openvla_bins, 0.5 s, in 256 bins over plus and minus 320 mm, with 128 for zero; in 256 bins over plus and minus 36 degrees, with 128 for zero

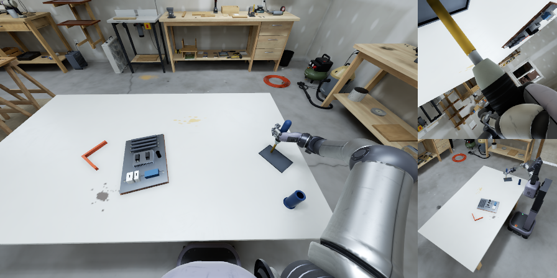R 338 -55 703, -14 -69 71, -97 24 4, 0, tips 14 55 98, 18 60 105, 4 32 102, -10 44 100. Base. Head 0 50. Camera 1407, 0 -65 -76

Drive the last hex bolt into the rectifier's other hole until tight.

134 129 127 129 173 181 0 128 128 128 128 128 128 128 128 128 128 128 128 128 128 128 128 128
